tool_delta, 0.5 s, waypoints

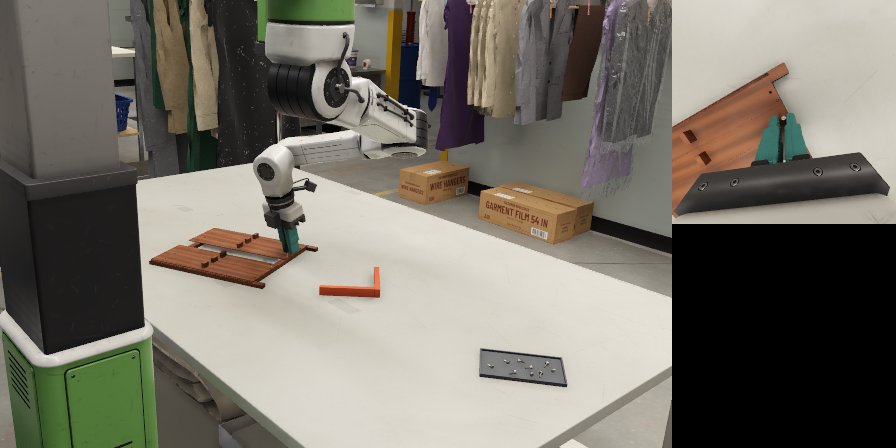R -95 618 1666, 18 97 19, 73 0 -68, 10. Base. Camera 644, 1 32 95, 100 -3 0

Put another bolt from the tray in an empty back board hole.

R504528470498498509499 B500500500
